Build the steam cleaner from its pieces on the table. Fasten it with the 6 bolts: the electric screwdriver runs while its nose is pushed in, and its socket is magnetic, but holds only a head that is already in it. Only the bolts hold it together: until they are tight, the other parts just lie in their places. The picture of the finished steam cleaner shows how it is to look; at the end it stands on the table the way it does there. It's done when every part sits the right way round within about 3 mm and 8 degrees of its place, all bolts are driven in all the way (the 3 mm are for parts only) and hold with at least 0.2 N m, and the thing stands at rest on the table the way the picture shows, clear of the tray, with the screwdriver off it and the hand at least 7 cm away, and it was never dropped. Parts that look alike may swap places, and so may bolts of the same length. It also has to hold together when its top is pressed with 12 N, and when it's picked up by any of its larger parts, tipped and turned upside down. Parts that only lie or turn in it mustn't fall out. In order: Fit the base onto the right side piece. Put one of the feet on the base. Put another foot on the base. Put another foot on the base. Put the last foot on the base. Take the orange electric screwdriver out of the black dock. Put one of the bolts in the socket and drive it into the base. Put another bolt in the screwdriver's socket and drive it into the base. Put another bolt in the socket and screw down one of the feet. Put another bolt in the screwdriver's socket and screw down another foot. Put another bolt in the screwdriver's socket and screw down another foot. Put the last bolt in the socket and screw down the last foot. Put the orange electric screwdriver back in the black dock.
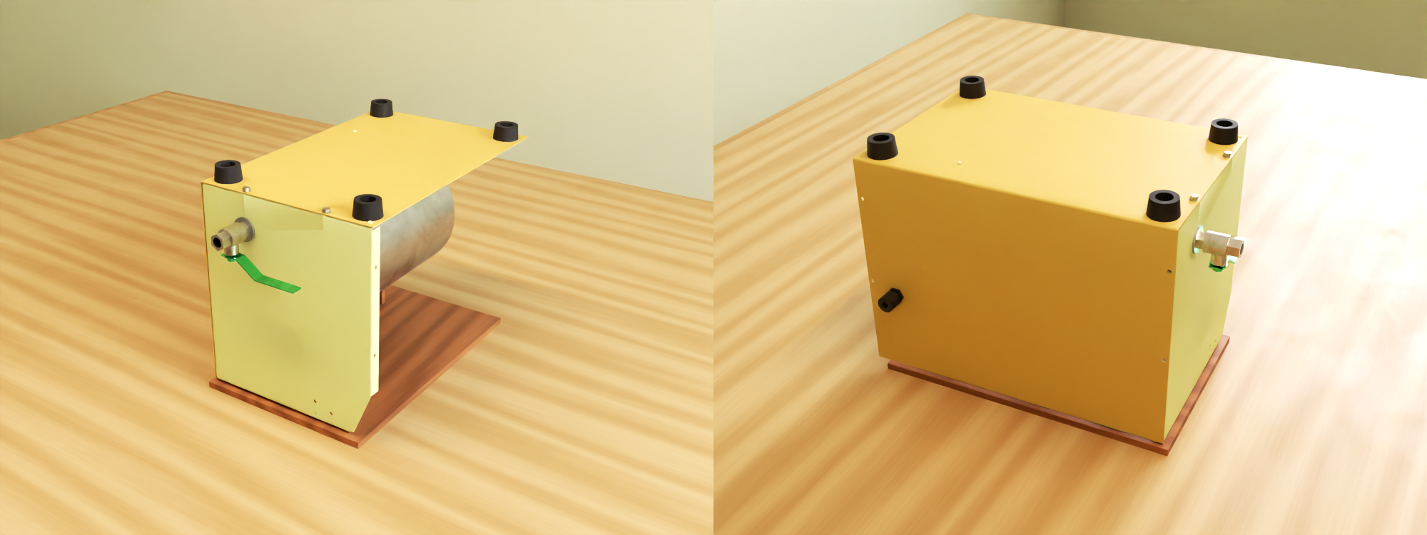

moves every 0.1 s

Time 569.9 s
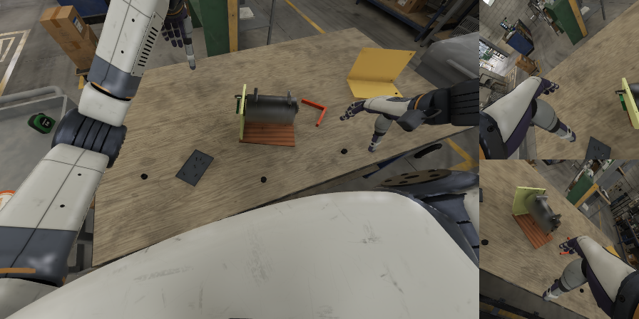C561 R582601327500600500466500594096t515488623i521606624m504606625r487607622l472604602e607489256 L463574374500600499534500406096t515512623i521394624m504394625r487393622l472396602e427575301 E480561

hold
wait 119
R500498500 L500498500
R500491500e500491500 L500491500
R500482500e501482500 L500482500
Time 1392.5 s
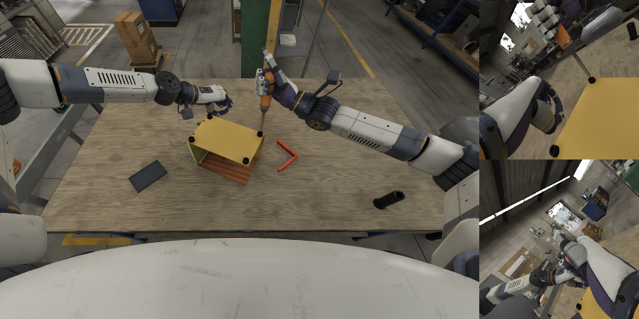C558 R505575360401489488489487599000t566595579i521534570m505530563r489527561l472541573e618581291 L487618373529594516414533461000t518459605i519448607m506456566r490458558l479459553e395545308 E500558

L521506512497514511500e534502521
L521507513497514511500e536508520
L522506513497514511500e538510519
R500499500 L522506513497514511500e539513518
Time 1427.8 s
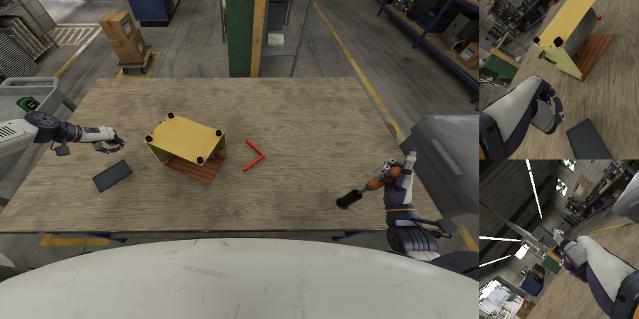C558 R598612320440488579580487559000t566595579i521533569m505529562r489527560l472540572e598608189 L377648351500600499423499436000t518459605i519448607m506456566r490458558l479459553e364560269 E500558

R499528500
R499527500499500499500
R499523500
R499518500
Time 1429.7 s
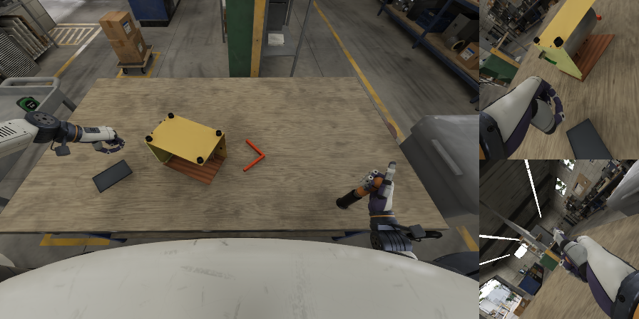C558 R597628320440489579580487559000t566595579i521533569m505529562r489527560l472540572e597612192 L377648351500600499423499436000t518459605i519448607m506456566r490458558l479459553e364560268 E500558

hold
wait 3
R500500499500500500500m501502495r500502496
Ri500504505m501505505r500505506l500502502
Ri500519525m500518530r500517528l499512511
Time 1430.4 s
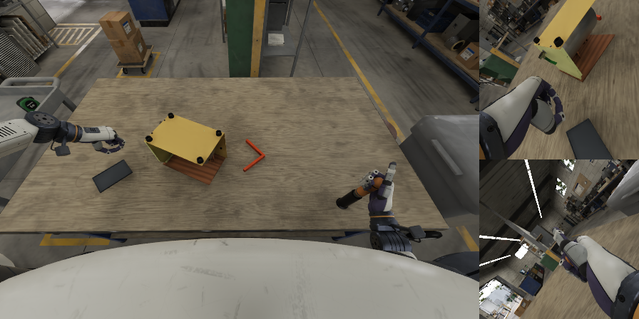C558 R598628320440488579580487559000t566595579i521535573m505530567r489528565l472542575e597612192 L377648351500600499423499436000t518459605i519448607m506456566r490458558l479459553e364560269 E500558

Ri502540533m500544545r499543542l497521516
Ri501539526m500549538r498544532l497521513
Ri500529511r498531515l498514507
Ri501513503m500514504r499512504l499508503
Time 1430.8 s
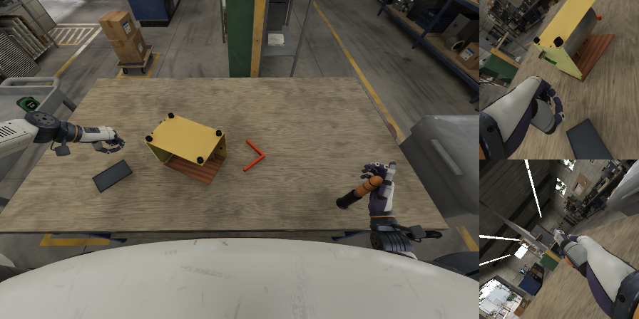C558 R598627320440488579580487559000t564596579i522577604m505580611r487573604l469564590e597611192 L377648351500600499423499436000t518459605i519448607m506456566r490458558l479459553e364560269 E500558

Rm500507501r500507503l499505501
Rm500504500
Rr500503500
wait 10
R502500500
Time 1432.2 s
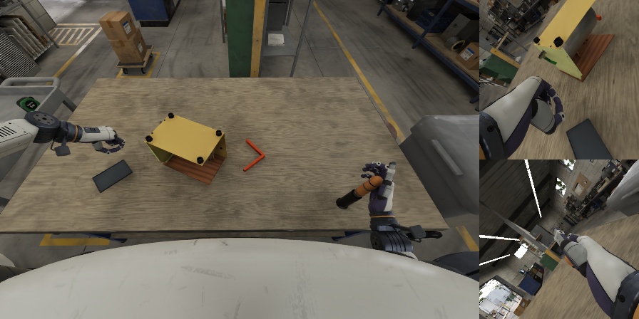C558 R598628320440489579580487559000t564596579i523580605m505584611r487578605l468568591e597611192 L377648351500600499423499436000t518459605i519448607m506456566r490458558l479459553e364560269 E500558

R513499500
R525499497
R537501489
R541503480
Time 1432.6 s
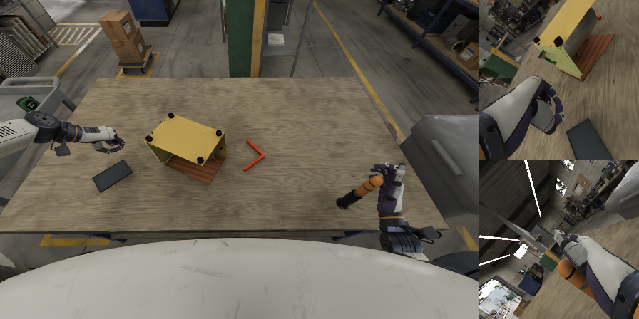C558 R606627318440488579580487559000t564596579i523580605m505584611r487578605l468568591e602608192 L377648351500600499423499436000t518459605i519448607m506456566r490458558l479459553e364560268 E500558

R540503475
R535503474
R528502477
R522501482
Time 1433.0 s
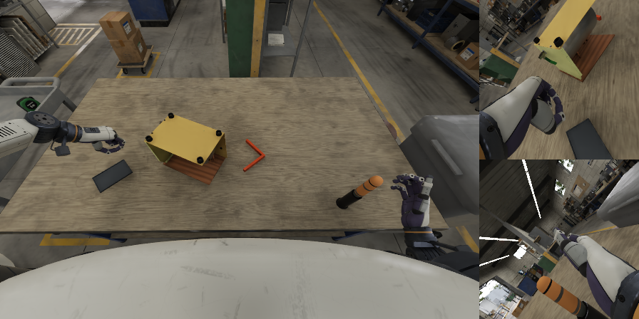C558 R621629308440489579580487559000t564596579i523580605m505584611r487578605l468568591e608599190 L377648351500600499423499436000t518459605i519448607m506456566r490458558l479459553e364560269 E500558

R513501489
hold
R500500500
hold
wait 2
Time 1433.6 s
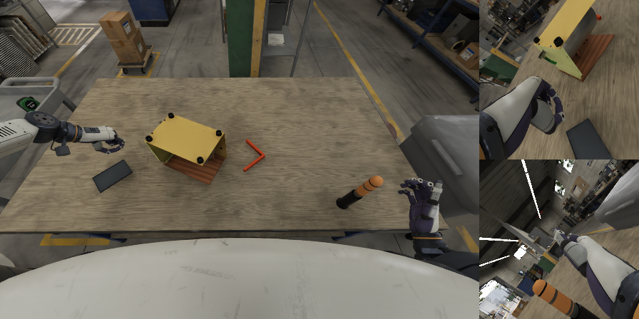C558 R624629305440488579580487559000t564596579i523580605m505584611r487578605l468568591e609597189 L377648351500600499423499436000t518459605i519448607m506456566r490458558l479459553e364560269 E500558

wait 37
Lt499500500i500499500m500500501r500500501l500500501
Lt499506502i499492501m500501503r500501503l500501503
Lt499513502i498485501m500502504r500501506
Lt500515502i498485501m500502505
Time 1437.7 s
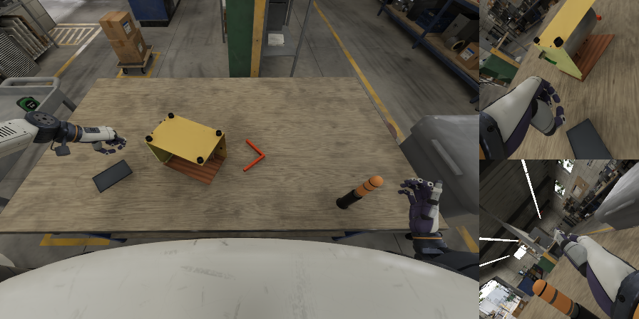C558 R624629305440488579580487559000t564596579i523580605m505584611r487578605l468568591e609597189 L377648351500600499423499436005t517467607i518437608m506458570r490459563l479460556e364560269 E500558

Lt500511501r500501505l500500502
Lt500506500m500499504r500500502
Lt500502499l500500502
Li500499500l500500502
hold
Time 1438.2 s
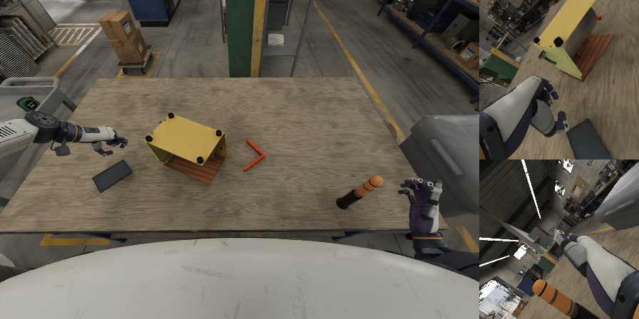C558 R624629305440488579580487559000t564596579i523580605m505584611r487578605l468568591e609597189 L377648351500600499423499436017t517475607i517431608m506457574r490460566l478460558e364560269 E500558

Ll500501502
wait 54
L498499500
L491497500
L481494500
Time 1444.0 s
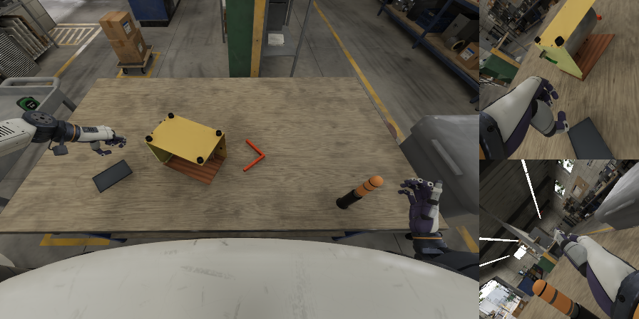C558 R624629305440488579580487559000t564596579i523580605m505584611r487578605l468568591e609597189 L374647351500600499423499436017t517475607i517430608m506457574r490460566l478461560e364560268 E500558

L473491500
L469489500
L470489500
L472491500
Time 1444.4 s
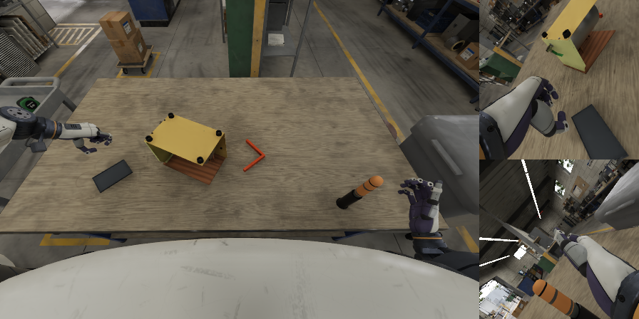C558 R624629305440488579580487559000t564596579i523580605m505584611r487578605l468568591e609597189 L363643351500600500423500436017t517475607i517430608m506457574r490460566l478461560e364560269 E500558

L477492500
L481493500
L489495500
hold
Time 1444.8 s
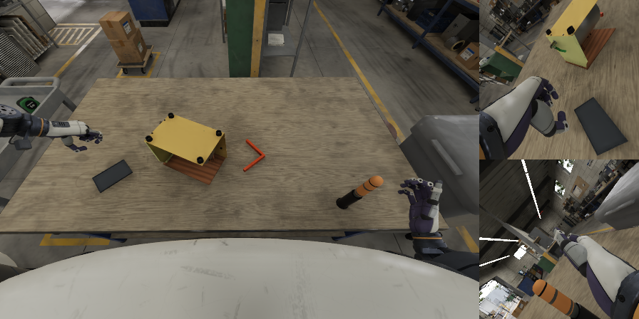C558 R624629305440488579580487559000t564596579i523580605m505584611r487578605l468568591e609597189 L356640351500600499423499436017t517475607i517430608m506457574r490460566l478461560e365561270 E500558

hold
hold
hold
hold
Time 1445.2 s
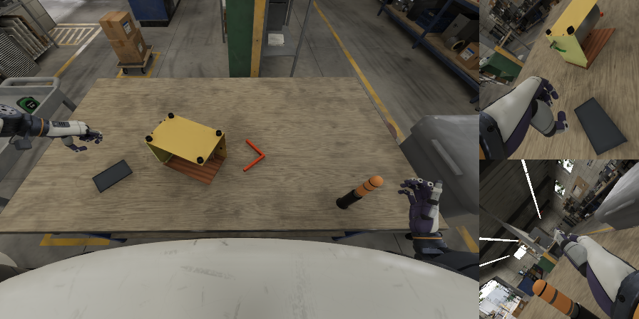C558 R624629305440488579580487559000t564596579i523580605m505584611r487578605l468568591e609597189 L356640351500600499423499436017t517475607i517430608m506457574r490460566l478461560e364561270 E500558

hold
hold
hold
hold
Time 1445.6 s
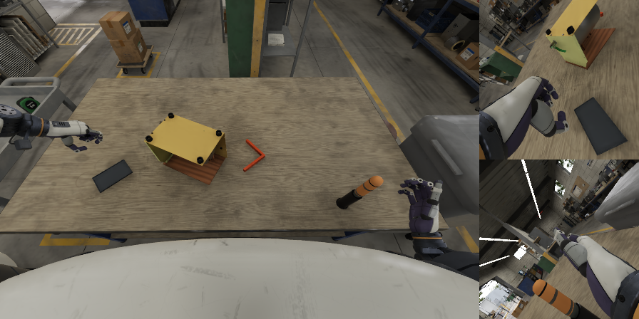C558 R624629305440488579580487559000t564596579i523580605m505584611r487578605l468568591e609597189 L356640351500600499423499436017t517475607i517430608m506457574r490460566l478461560e364561270 E500558

done
